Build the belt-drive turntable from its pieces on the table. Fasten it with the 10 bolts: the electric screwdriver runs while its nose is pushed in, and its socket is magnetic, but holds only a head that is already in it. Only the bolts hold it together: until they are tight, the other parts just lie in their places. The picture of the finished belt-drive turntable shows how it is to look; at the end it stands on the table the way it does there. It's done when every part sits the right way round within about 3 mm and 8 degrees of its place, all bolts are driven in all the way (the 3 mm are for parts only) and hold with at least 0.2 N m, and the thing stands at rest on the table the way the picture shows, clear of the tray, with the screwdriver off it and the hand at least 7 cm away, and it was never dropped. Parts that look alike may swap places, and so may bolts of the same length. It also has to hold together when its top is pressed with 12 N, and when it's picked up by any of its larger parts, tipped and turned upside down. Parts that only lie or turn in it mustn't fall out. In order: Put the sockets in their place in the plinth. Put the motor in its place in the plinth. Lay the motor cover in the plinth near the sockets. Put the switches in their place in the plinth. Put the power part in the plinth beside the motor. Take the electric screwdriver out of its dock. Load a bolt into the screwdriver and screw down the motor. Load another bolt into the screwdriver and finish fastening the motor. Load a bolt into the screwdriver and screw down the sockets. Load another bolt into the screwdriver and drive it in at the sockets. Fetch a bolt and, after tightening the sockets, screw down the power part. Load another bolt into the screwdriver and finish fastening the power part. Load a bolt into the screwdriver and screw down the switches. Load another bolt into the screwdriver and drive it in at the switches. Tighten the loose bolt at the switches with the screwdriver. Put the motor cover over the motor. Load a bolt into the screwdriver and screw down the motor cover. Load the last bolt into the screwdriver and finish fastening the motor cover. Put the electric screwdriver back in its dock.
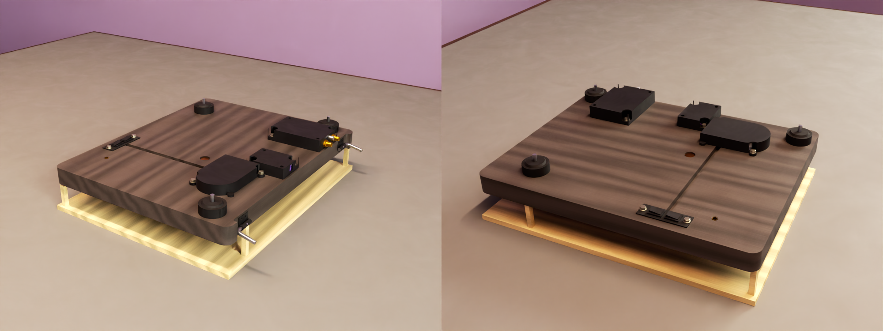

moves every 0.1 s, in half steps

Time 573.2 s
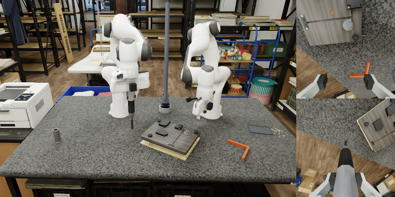C526 R477622505502600496592500540032e453555625 L578664532500600500560500580068e595560637

R447496490 L409536524500494500500e493500482
R468498496 L409538524500494500500
R486498499 L409538522500496502500
L407540520500496502500e483506469
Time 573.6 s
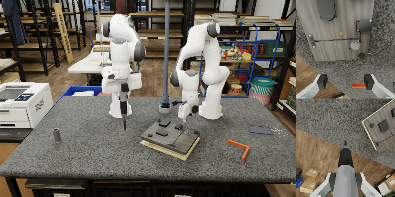C526 R469622504502600496592500540032e452555624 L558672537501600500557500582068e594560632

L405542521498494502500
L403542519498494502500
L405538519500496502500
L409536518500496502500
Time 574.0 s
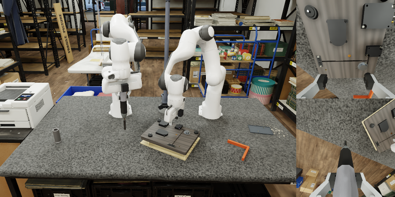C526 R469622504502600496592500540032e452555624 L541680541501600500553500585068e583565630

L419538516
L438538511
L466534506500500502500
L486524501
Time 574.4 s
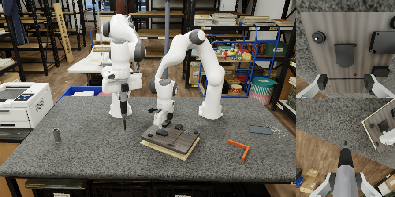C526 R469622504502600496592500540032e452555624 L525689545501600500552500585068e572573631

L498512498
hold
hold
hold
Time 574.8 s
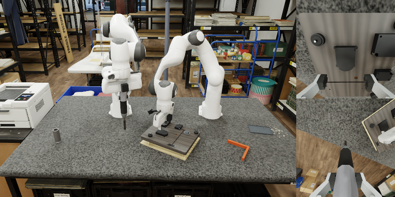C526 R469622504502600496592500540032e452555624 L525690545500600500552500585068e571574630

hold
hold
L500500500
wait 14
L500506498
L500526496
L502544496
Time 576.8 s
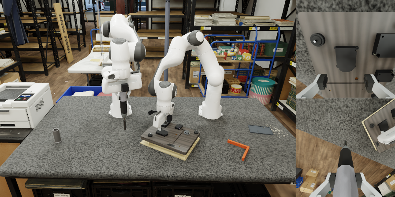C526 R469622504502600496592500540032e452555624 L525691544500600500552500585068e570575630

L500548498500500502500
L500540500
L500530500
L500524502
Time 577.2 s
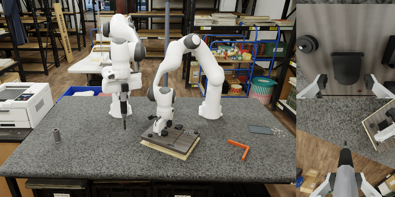C526 R469622504502600496592500540032e452555624 L525700544499600500552500585068e565580628

L500518502
L500512502
L500506500
hold
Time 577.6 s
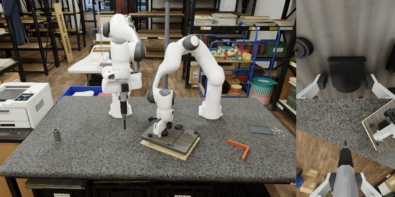C526 R469622504502600496592500540032e452555624 L525704544499600500552500585068e564581628

hold
L500500500500500500460
L500500500500500500460
L500500500500500500460
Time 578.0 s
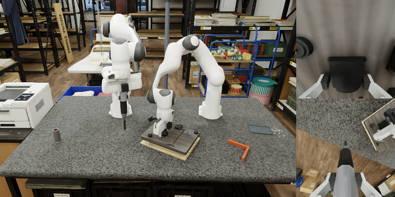C526 R469622504502600496592500540032e452555624 L525704544499600500552500585057e564581628

L500500500500500500460
L500500500500500500490
L500500500500500500490
L500500500500500500490
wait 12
L500492500e508492498
L498474502
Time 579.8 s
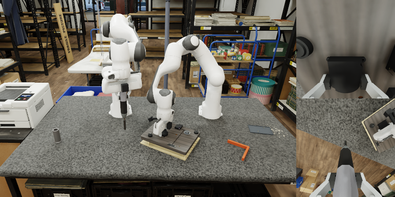C526 R469622504502600496592500540032e452555624 L525703544499600500552500585049e564581627

L506454502
L520438505
L544440506
L568458509e560450503
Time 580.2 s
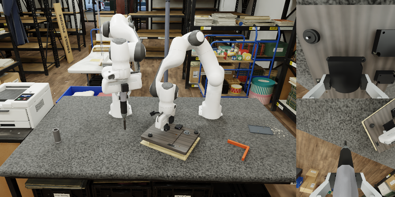C526 R469622504502600497592500540032e452555624 L529692545498600500552501585049e573573630

L589478510
L595490510
L597498511
L597508511e552472490
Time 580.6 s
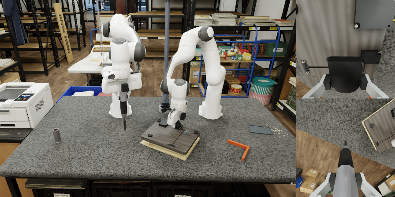C526 R469622504502600496592500540032e452555624 L548689547498600500552501585049e586564629

L587520510
L562532507
L536536504
L514534499500500498500
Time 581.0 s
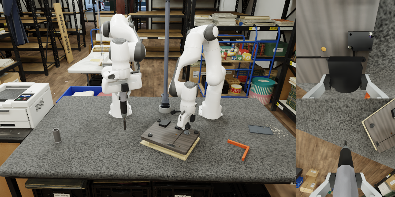C526 R469622504502600496592500540032e452555624 L561694549499600500552501585049e589562625

L504528500
hold
hold
hold
